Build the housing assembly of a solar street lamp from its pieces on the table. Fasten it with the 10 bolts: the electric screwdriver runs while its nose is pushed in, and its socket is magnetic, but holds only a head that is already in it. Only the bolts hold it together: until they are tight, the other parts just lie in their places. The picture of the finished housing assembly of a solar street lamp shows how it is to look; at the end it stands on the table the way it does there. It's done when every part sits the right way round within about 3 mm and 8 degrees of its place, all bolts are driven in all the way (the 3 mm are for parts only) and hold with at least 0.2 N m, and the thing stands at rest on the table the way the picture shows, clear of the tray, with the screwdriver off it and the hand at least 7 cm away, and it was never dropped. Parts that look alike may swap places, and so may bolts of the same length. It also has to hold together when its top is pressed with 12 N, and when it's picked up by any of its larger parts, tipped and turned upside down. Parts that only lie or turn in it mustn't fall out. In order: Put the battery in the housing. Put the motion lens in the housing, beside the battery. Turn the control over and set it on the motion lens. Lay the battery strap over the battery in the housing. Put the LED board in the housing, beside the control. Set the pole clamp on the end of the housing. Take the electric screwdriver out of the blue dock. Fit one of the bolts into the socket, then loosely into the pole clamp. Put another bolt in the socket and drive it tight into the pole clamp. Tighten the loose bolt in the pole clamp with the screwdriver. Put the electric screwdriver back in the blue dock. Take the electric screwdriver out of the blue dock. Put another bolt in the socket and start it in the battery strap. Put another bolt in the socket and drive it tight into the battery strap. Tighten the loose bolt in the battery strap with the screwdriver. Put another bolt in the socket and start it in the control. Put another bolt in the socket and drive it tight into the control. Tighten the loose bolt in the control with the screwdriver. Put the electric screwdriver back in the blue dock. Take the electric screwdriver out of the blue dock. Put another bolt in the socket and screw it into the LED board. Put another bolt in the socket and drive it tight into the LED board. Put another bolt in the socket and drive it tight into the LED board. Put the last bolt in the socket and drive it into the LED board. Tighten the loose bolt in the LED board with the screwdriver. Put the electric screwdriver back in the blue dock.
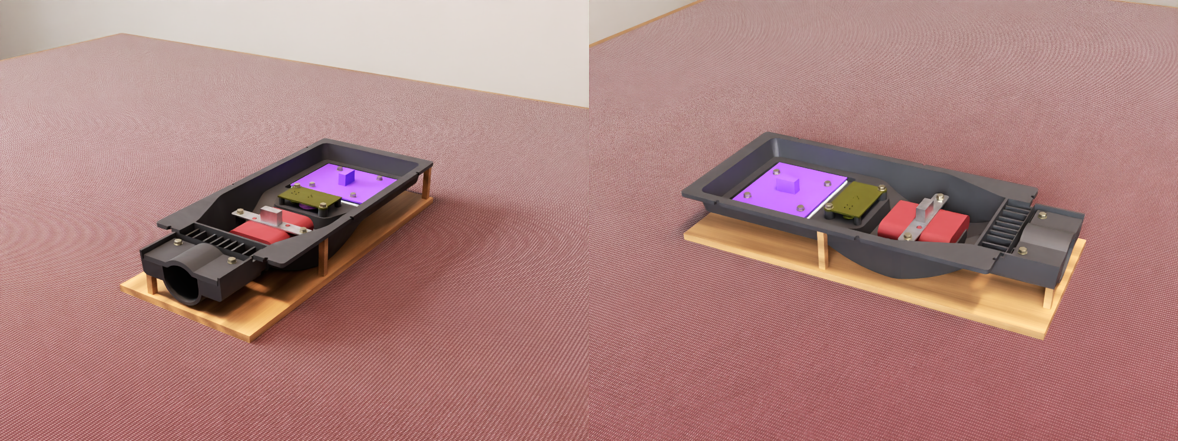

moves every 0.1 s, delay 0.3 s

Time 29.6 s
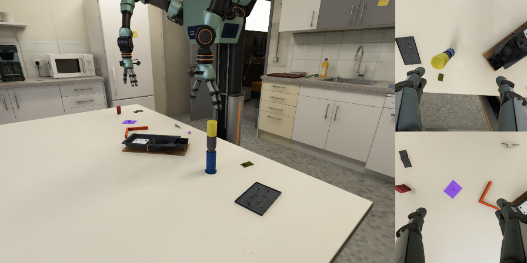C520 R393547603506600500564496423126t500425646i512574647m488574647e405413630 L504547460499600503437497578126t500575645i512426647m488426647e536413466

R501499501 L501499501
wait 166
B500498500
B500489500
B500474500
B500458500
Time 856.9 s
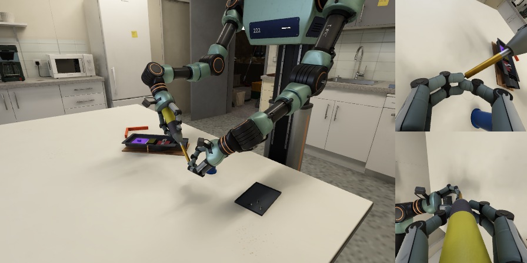C520 R479565432533579448440560553028t500476645i512521646m488522646e517513517 L491591419430562536503452588000t500504629i512497630m488498629e593521441

R500499501492487509500
R500499501492487510500
R500498501492486510500
R501498501495490507500
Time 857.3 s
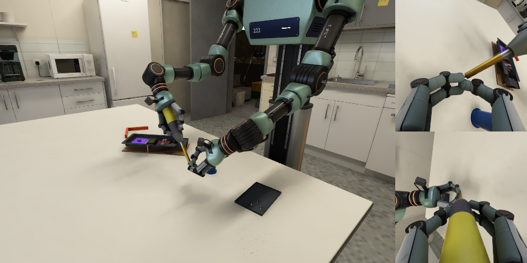C520 R480565432533578446426557537028t500476645i512521646m488522646e517514518 L491591420430562536503452588000t500504629i512497630m488498629e593521441

R501498501499497502500
R501498500503505497500
R501498500507512492500
R501498500509518488500
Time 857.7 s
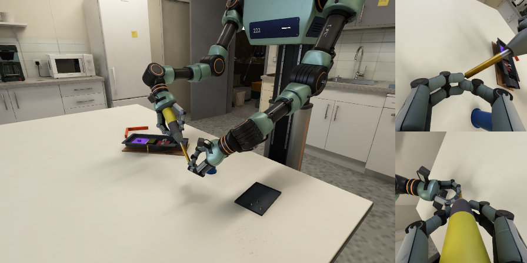C520 R480565432533576444415550518028t500476645i512521646m488522646e517514518 L491591419430562536503452588000t500504629i512497630m488498629e593521441

R502498501511520486500
R501498501511520486500
R501497500512520487500
R501498500512520487500
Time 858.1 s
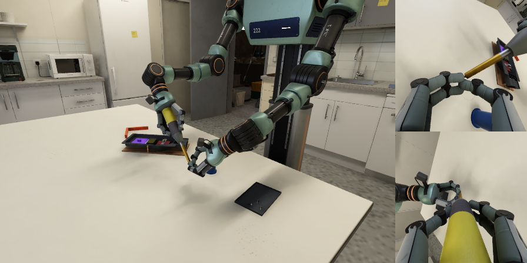C520 R480565432533577445424556533028t500476645i512521646m488522646e517514518 L491591419430562536503452588000t500504629i512497630m488498629e593521441

R501498500511520487500
R501498500511520487500
R500497500511520486500
R501497500511519486500
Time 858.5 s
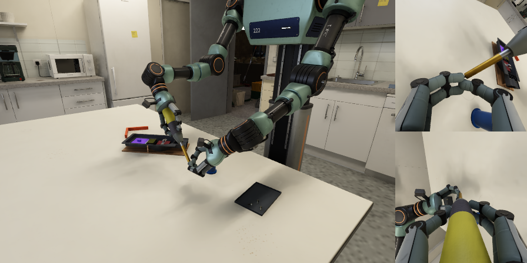C520 R479565432533579449449561561028t500476645i512521646m488522646e516513517 L491591419430562536503452588000t500504629i512497630m488498629e593521441

R500498501511519487500
R501498501509515490500
R501498501506510493500
R502498501501501499500
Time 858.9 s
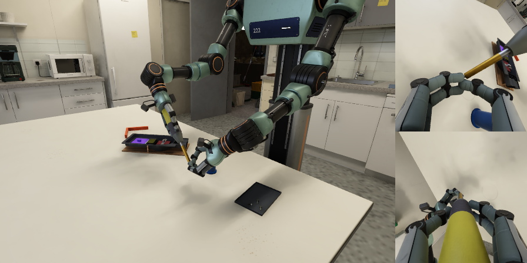C520 R479566432535580451481557580028t500476645i512521646m488522646e515512516 L491591419430562536503452588000t500504629i512497630m488498629e593521441

R502499501495491507500
R502498501490483512500
R502498502488480514500
R501498502488478515500t500522492
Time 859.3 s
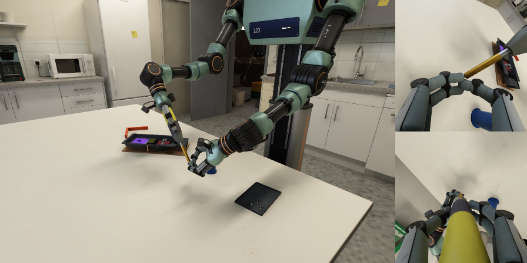C520 R478566432536580453498551586028t500476645i512521646m488522646e515512516 L491591419430562536503452588000t500504629i512497630m488498629e593521441

R501499502488478515500
R501498501490483512500
R502499501495491507500
hold
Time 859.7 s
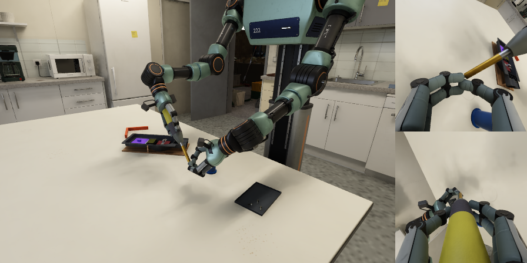C520 R479566432534580450466560573028t500476645i512521646m488522646e516513517 L491591419430562536503452588000t500504629i512497630m488498629e593521441

R501498500500500500500
R501498501
hold
hold
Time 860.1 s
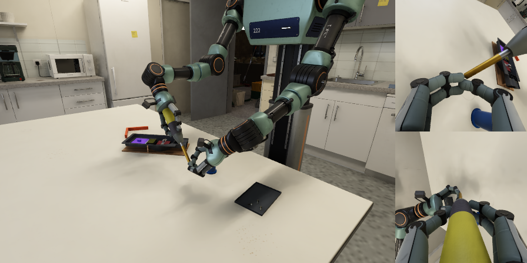C520 R479565432533579449449561561028t500476645i512521646m488522646e517513517 L491591419430562536503452588000t500504629i512497630m488498629e593521441

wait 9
L501499501i500503498
Lt500499499i500500499m500499500
Lt500504500i500496500m500494501
Lt500507501i500493501m500492501
Lt500507501i500493501
Li500495500
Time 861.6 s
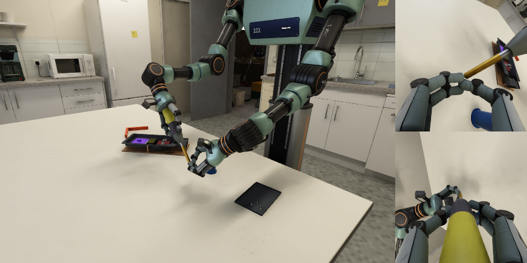C520 R479566432533579449449561561028t500476645i512521646m488522646e517513517 L491591419430562536503452588000t500504629i512496630m488497630e593521441

Lt500502500i500498500
hold
Li500501500
L502500501
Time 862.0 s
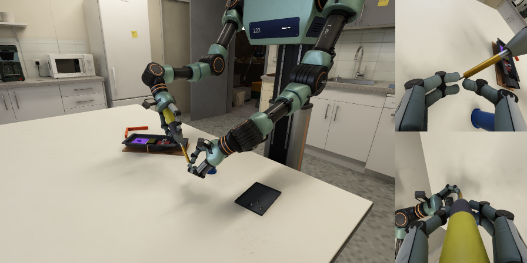C520 R479566432533579449449561561028t500476645i512521646m488522646e517513517 L491591420430562536503452588005t500512630i512489631m488490631e593521441

L502500500
L502501499
L502501498
L504503498
L505503498
L505503497
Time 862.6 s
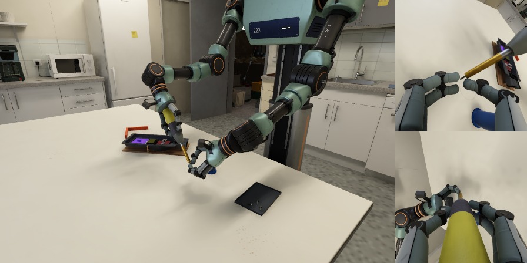C520 R479566432533579449449561561028t500476645i512521646m488522646e517513517 L492592419430562536503452588005t500512630i512490631m488489631e593521440

L504502498
L502501499
hold
hold
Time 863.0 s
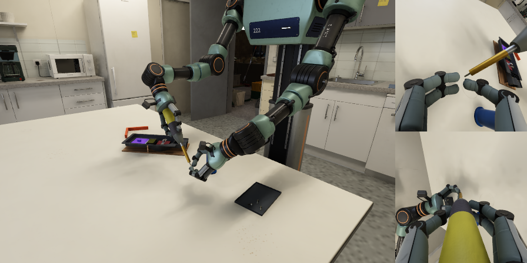C520 R479566432533579449449561561028t500476645i512521646m488522646e517513517 L493593418430562536503452588005t500512630i512490631m488489631e593520439

hold
hold
hold
hold
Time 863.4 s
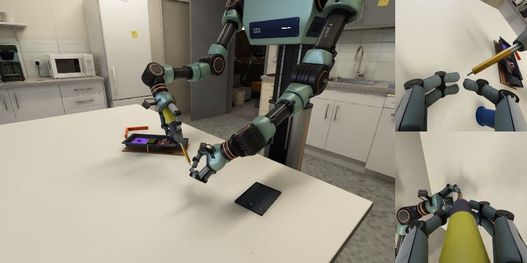C520 R479566432533579449449561561028t500476645i512521646m488522646e517513517 L493594417430562536503452588005t500512630i512490631m488489631e593520438

hold
hold
hold
hold
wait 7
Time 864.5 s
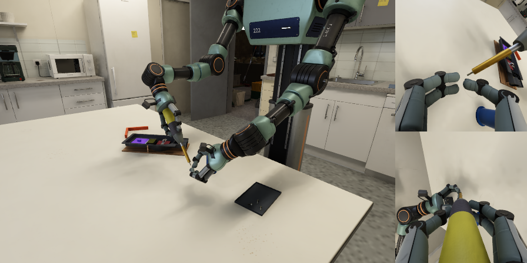C520 R479566432533579449449561561028t500476645i512521646m488522646e517513517 L493594417430562536503452588005t500512630i512490631m488489631e593520438

hold
hold
hold
hold
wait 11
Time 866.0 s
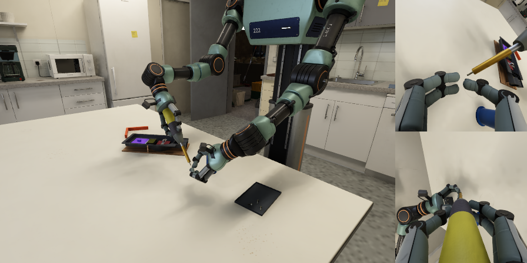C520 R479566432533579449449561561028t500476645i512521646m488522646e517513517 L493594417430562536503452588005t500512630i512490631m488489631e593520438

hold
hold
hold
hold
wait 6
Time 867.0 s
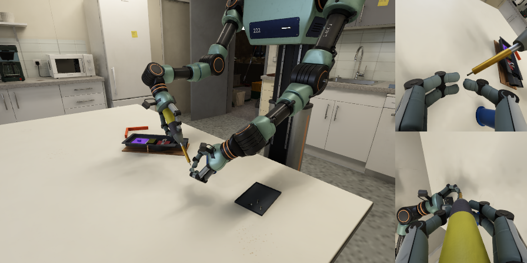C520 R479566432533579449449561561028t500476645i512521646m488522646e517513517 L493594417430562536503452588005t500512630i512490631m488489631e593520438

R497497506501501501500 L505495500
R490496516505503501500 L513488497499500500500
R481496528509505502500 L519486495496503500500
R475496538512506503500 L519491496492508499500
R470497545514508504500 L516498498489512499500
R466498547515509505500 L514504498487514499500
R466498546515509505500 L513505498486514499500
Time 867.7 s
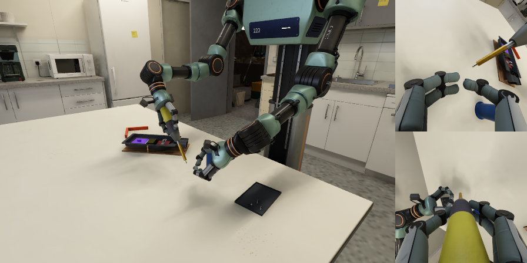C520 R476565435531582451450558565028t500476645i512521646m488521646e515514519 L496591416430562536503453588005t500512630i512490631m488489631e598523440

R466497547515510506500 L514505498486514498500
R469497546514510506500 L515505499487514498500
R470497546514509506500 L515504499487515498500
R469497546514509507500 L516504497487515498500
